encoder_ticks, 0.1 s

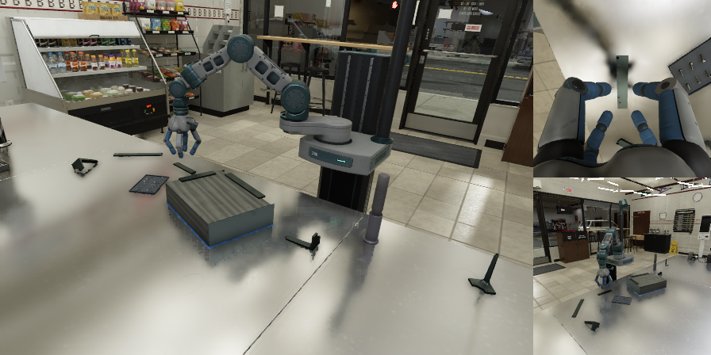R joints 51 10 45 86 0 49 -6, 388 -522 839, 0 0 -100, 58 -81 0, 55, tips 0 -37 157, 37 0 158, 0 37 158, -38 0 158. Torso joints 588. Base. Camera 1334 531 1358, -76 -50 -41, -57 82 5
2628,2157,2561,3021,2044,2608,1979,55,0,-37,157,37,0,158,0,37,158,-38,0,158,588,0,0,2048

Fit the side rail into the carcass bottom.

2626,2158,2572,3026,2044,2593,1981,40,0,-30,155,25,0,154,0,25,154,-26,0,154,588,0,0,2048
